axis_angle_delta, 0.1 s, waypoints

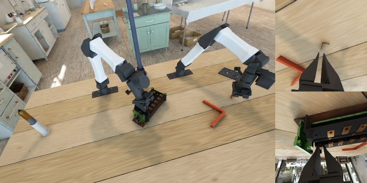R 373 -70 82, 43 33 -84, -62 79 -1, 13. L 399 481 54, 0 0 -100, 56 83 0, 13. Camera 820 -148 682, -70 9 -70, 23 97 -11

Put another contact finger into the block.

right position: 0.0 0.0 -0.2; rotation: 0.56 -0.83 -0.03 0.1; gripper: 1.2
left rotation: -0.44 0.21 0.87 0.2
